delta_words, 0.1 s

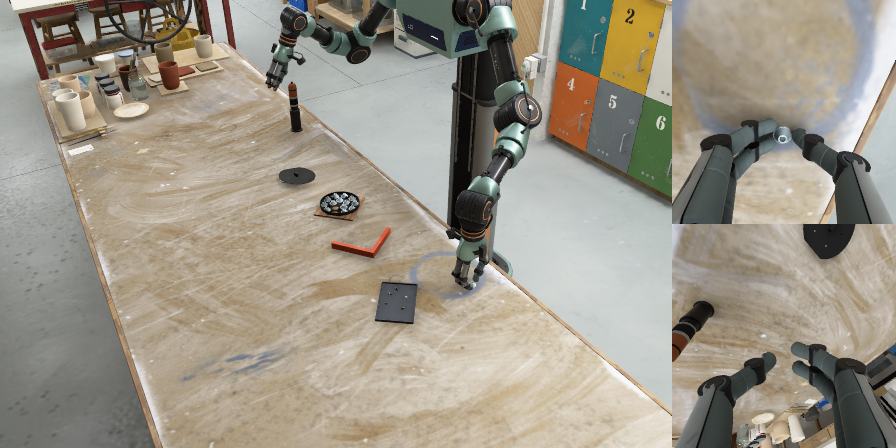R -265 852 2115, -37 93 -8, -36 -22 -91, 16, tips 0 -17 146, 12 16 147, -12 16 147. L 291 1090 1292, 4 100 3, 80 -5 59, 17, tips 0 18 146, 12 -16 146, -12 -16 147. Base. Camera 1108, -3 57 82, 100 6 0

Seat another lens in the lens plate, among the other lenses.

R right 0 open 1t500500500i500500500m500500500 L down 1 tipaway 0 close 1t500500500i500499500m500501499 B500500500
